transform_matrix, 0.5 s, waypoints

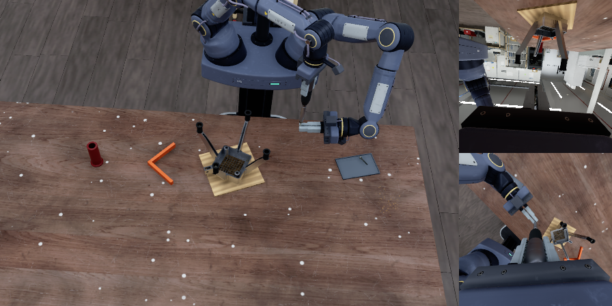R 442 146 421, 0 0 -100, 83 -56 0, 31. L 442 155 225, 0 -100 -9, 100 0 -1, 4. Base. Camera 1623 -54 1661, -59 -2 -81, -7 100 2
right matrix: 0.555 0.832 -0.001 0.442 0.832 -0.555 -0.002 0.146 -0.002 0.000 -1.000 0.421; gripper: 0.031
left matrix: -0.009 1.000 0.004 0.442 0.093 0.005 -0.996 0.155 -0.996 -0.009 -0.093 0.225; gripper: 0.004
base: 0.000 0.000 0.000

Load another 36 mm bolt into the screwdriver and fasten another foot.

right matrix: 0.249 0.968 -0.005 0.443 0.968 -0.249 -0.008 0.146 -0.009 -0.003 -1.000 0.416; gripper: 0.000
left matrix: -0.009 1.000 0.004 0.442 0.092 0.005 -0.996 0.155 -0.996 -0.009 -0.093 0.226; gripper: 0.000
